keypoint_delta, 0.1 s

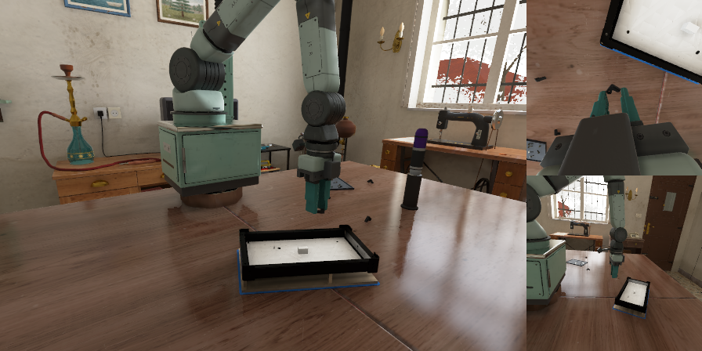R 131 239 607, 0 100 0, -79 1 -62, 25. Camera 307, 0 27 96, 100 -2 0

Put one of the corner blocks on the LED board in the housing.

R513491447495500500506500501
